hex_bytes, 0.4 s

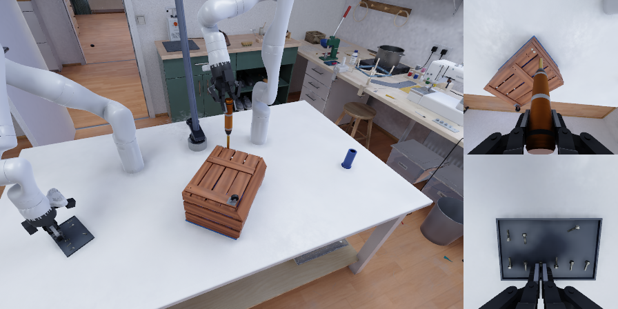R -590 779 468, 0 100 0, 78 0 -62, 2. L 0 440 808, 23 88 -42, 87 0 48, 31. Camera 807, 2 64 77, 100 -3 0

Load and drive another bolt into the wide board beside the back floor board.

86A84C7247CC884837FAE800800800800800800FCC
